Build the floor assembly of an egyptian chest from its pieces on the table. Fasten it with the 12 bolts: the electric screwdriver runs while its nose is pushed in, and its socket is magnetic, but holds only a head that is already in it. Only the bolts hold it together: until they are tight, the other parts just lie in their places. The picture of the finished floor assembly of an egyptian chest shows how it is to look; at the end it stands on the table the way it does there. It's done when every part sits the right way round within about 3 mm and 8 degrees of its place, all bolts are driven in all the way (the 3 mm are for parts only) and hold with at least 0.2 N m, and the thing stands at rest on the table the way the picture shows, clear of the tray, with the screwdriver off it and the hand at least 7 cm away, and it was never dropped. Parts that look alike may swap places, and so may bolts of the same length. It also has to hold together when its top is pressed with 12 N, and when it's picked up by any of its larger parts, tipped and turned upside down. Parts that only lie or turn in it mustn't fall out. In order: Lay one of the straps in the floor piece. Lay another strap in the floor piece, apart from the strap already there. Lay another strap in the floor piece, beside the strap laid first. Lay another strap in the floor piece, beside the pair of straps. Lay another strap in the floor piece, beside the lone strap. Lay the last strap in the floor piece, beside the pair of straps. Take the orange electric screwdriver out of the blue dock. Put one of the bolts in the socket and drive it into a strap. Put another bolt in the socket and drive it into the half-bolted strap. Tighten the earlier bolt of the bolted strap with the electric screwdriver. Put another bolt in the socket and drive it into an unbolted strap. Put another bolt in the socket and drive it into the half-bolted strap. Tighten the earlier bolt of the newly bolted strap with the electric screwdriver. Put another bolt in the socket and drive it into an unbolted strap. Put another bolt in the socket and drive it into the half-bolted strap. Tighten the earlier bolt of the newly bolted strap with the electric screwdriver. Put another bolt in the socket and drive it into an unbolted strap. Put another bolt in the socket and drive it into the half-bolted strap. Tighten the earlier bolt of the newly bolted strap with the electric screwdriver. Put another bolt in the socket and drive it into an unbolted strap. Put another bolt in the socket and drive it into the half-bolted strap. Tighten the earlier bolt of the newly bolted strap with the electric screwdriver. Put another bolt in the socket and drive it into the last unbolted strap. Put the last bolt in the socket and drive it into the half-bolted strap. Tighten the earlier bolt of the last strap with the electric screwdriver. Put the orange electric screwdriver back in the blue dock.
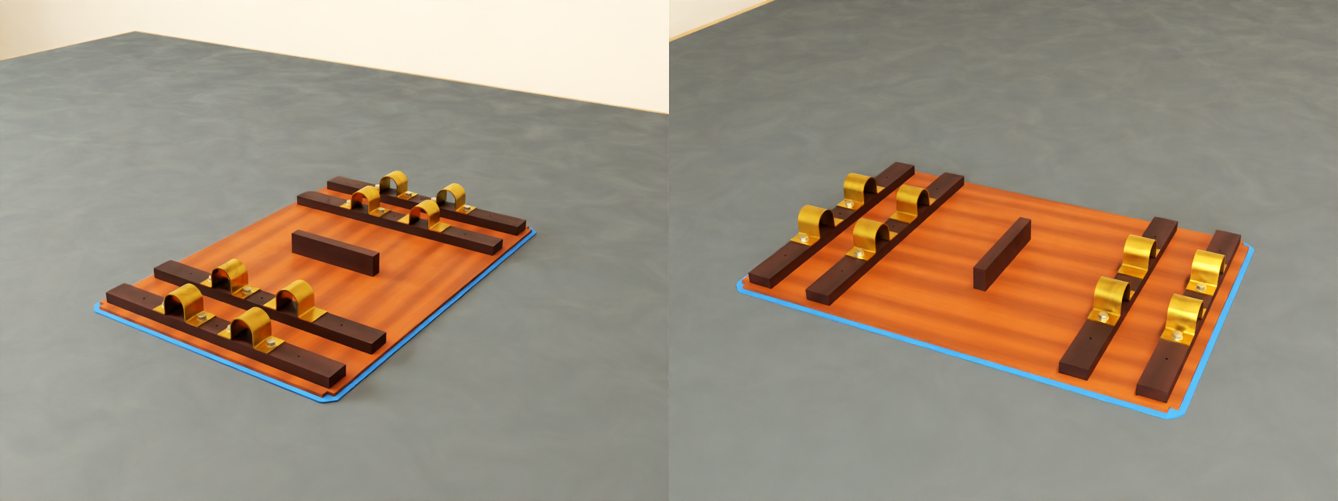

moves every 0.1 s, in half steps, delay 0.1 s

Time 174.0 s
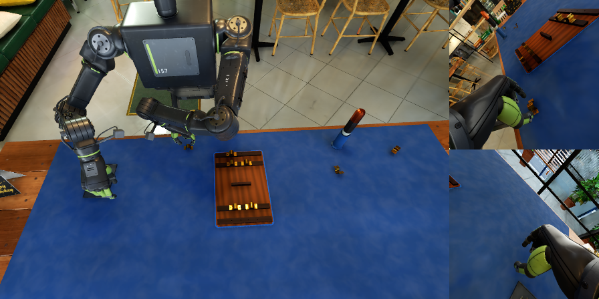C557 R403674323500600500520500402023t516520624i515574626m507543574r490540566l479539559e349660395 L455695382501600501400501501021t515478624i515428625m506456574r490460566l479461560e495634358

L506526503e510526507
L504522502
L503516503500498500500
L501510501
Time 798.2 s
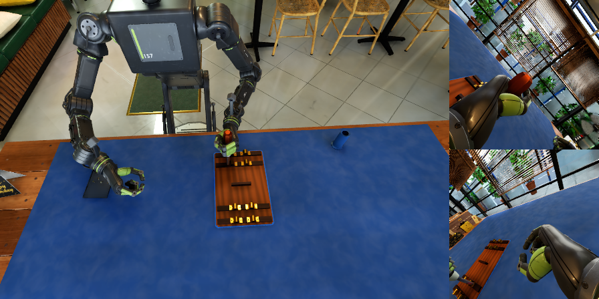C557 R428675329590542510510501401002t518535607i518560608m507544574r490540566l479540560e346669414 L486661349425496434434511574000t535436602i520463568m505464568r491468564l479470562e528679470

hold
hold
Ll500489485
Li501490490
hold
hold
hold
Lr499489489
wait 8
L500498503
hold
hold
L501498504
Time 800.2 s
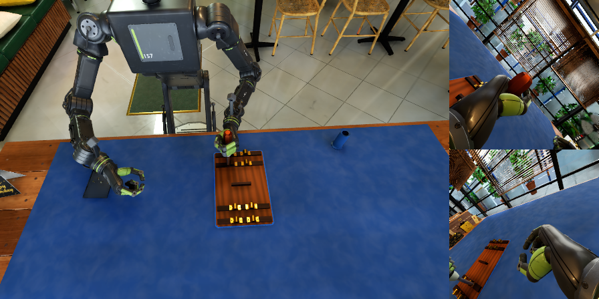C557 R428675329590542510510501401002t518535607i518560608m507544574r490540566l479539560e346669414 L486661350425496434434511574000t535436602i520463568m505464568r491468564l479470562e528679470

Ll499490485
L498498504
L497498503
hold
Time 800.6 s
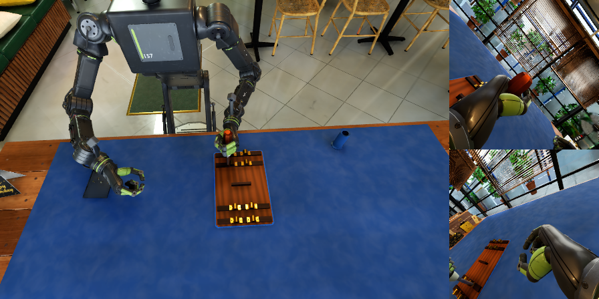C557 R428675329590542510510501401002t518535607i518560608m507544574r490540566l479539560e346669414 L486661350425496434434511574000t535436602i520463568m505464568r491468564l478470562e527679471

L500498500
hold
L500498500
hold
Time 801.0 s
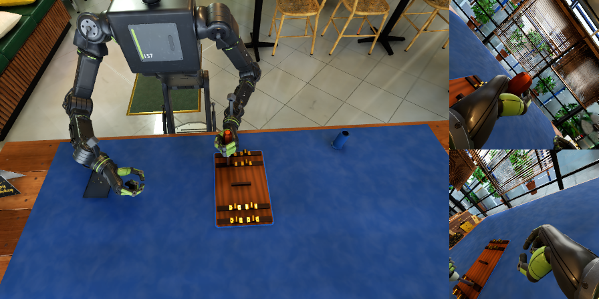C557 R428675329590542510510501401002t518535607i518560608m507544574r490540566l479540560e346669414 L486661350425496434434511574000t535436602i520463568m505464568r491468564l478470562e527679470

L501498501
hold
L500498503
hold
hold
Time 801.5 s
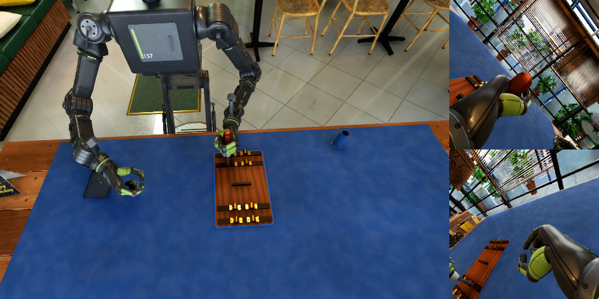C557 R428675329590542510510501401002t518535607i518560608m507544574r490540566l479539560e346669414 L486661350425496434434510574000t535436602i520463568m505464568r491468564l478470562e528679470

hold
hold
hold
Ll500489485
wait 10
L499500501
hold
L499504501
R500498500 L500506500
L500508500l499490485
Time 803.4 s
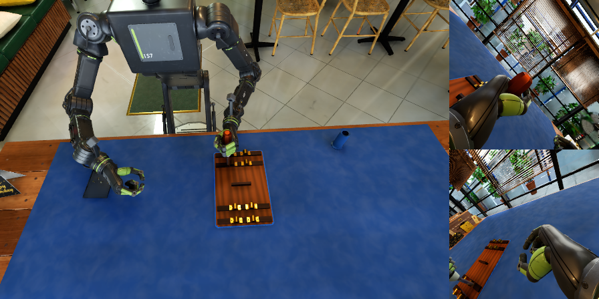C557 R428675329590542510510501401002t518535607i518560608m507544574r490540566l479540560e346669414 L486662350425497434434511574000t535436602i520463568m506464568r491468564l479470562e527679470

L500508500i501491489
hold
L501506499
hold
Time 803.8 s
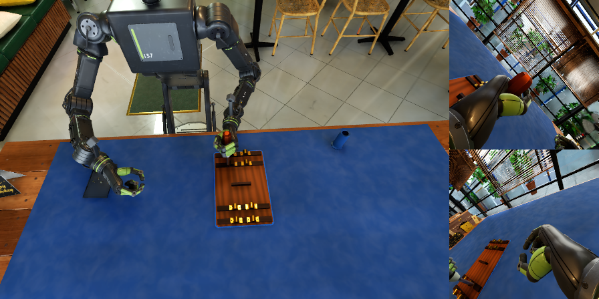C557 R428675329590542510510501401002t518535607i518560608m507544574r490540566l479539560e346669414 L486662350425497434434511575000t535436602i520463568m506464568r491468564l478470562e527679470

hold
hold
hold
hold
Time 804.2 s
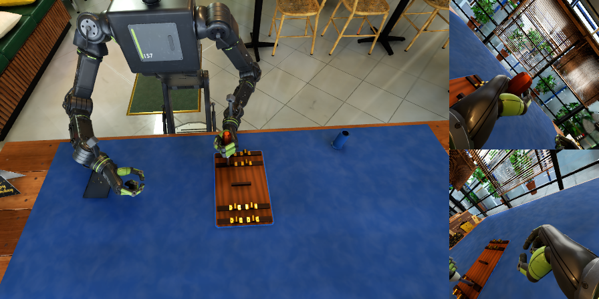C557 R428675329590542510510501401002t518535607i518560608m507544574r490540566l479539560e346669414 L486663349425497434434511574000t535436602i520463568m506464568r491468564l478470562e528679470

L501504501
hold
hold
L501500501
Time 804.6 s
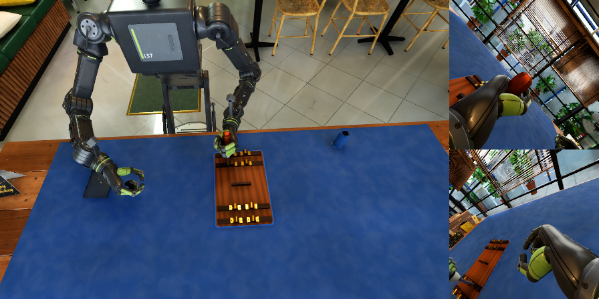C557 R428675329590542510510501401002t518535607i518560608m507544574r490540566l479539560e346669414 L486663350425497434434511575000t535436602i520463568m506464568r491468564l478470562e527679470

L501498501i501490490
L503498500
L504498502m499490490
L503498503
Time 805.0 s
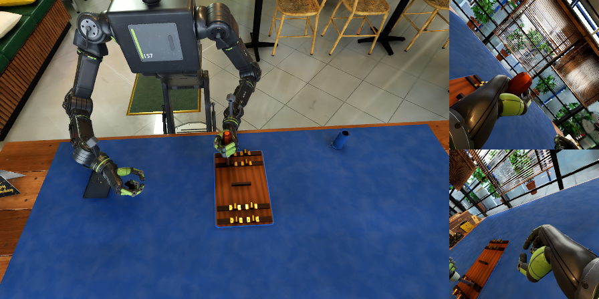C557 R428675329590542510510501401002t518535607i518560608m507544574r490540566l479539560e346669414 L486662349425497434434511575000t535436602i520463568m506464568r491468564l478470562e528679470

hold
Ll500489485
hold
hold
hold
Lm500490490
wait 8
Ll499490485
Rt500497500i500502500
R494500506500506500500t500492500i499508500
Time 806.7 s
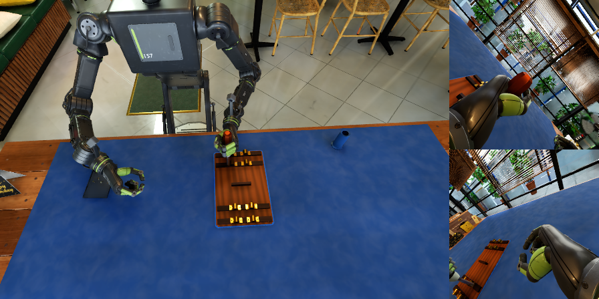C557 R428675329590542510510501401002t518535607i518560608m507544574r490540566l479539560e346669414 L486662350425496434434511574000t535436602i520463568m505464568r491468564l478470562e527679470

R487504510500514503500t500495500i500502500 L500500500
R474510516501530504500t499488501i498512500 L500504500
R463514525501544504500t499492501i499506500 L500506500
R454516533501552507500t498489501i498513499 L500506503
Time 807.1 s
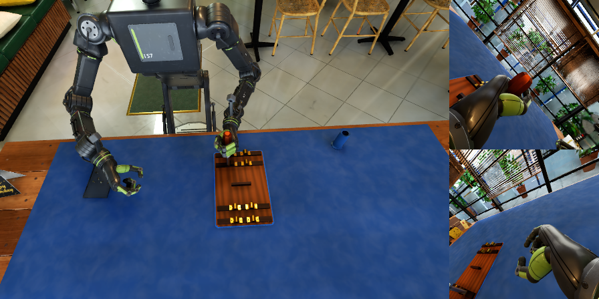C557 R423678331589545492490502401019t517523607i517571608m507544574r490540566l479539560e343672423 L486662349425497434434510574000t535436602i520463568m505464568r491468564l478470562e527679470

R447516534504556510500t498492506i498511509 L501508501
R441520534508558514500t498492504i498511507 L501508499
R437522532514558520500t500490510i499514514 L501508499
R431522532521552525500t500486512i500509510
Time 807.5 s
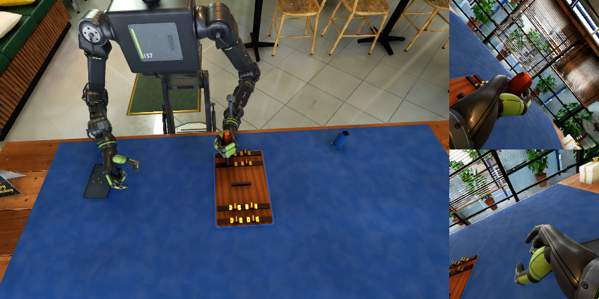C557 R409682337573555460450503414038t515512614i514586619m507544574r490540566l479539560e354683442 L486663350425497434434511574000t535436602i520463568m505464568r491468564l478470562e527679470

R428524532528546526500t502490510
R428526532535538531500t501495505i501502502
R431524529542530532500t500499501
R436522525547520532500t499498500
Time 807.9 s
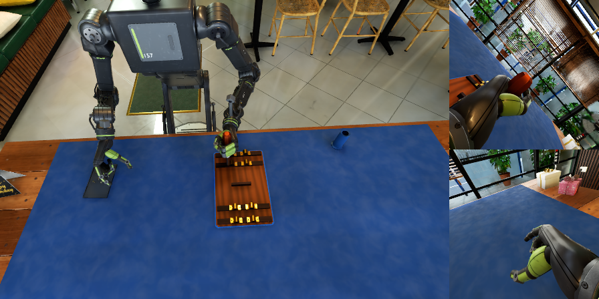C557 R393688344546578458426508433051t516502624i515593625m507544574r490540566l479539560e360685443 L486663350425497434434511574000t535436602i520463568m505464568r491468564l478470562e526679470

R439524523552512531500
R449524519546506525500t499499500
R461524515538502519500
R480520508525500512500
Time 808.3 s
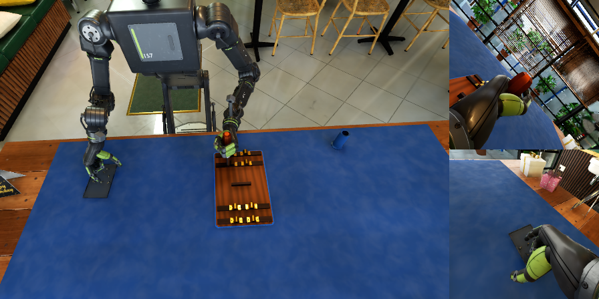C557 R381694349528594482420513442053t515500624i515593626m507544574r490540566l479539560e358683433 L486663350425497434434511574000t535436602i520462568m505464568r491468564l478470562e527679470

R491514503513498507500 Lm500490490
R499508501
R500504500
Li501491489r499489488
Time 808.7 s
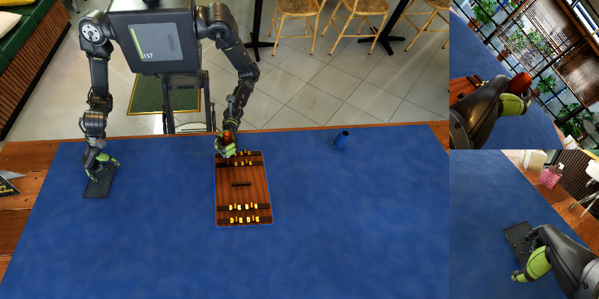C557 R379696350525596488420514442053t515500624i515593626m507544574r490540566l479539560e357682432 L486663350425497434434511574000t535436602i520462568m506464568r491468564l478470562e526679471

hold
L503502500
L503500500499498501500
L504498499499494501500
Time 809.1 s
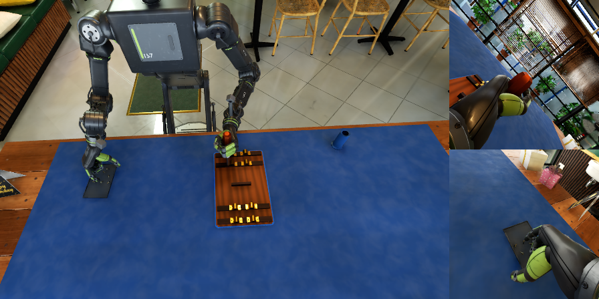C557 R379696350525596488420514442053t515501624i515593626m507544574r490540566l479539560e357682432 L486663350425497434434511574000t535436602i520462568m506464568r491468564l478470562e527679470

L504494499499492501500
L504490499500494500500m500491490
L503488500500496500500r498489488e501498499
L503484500
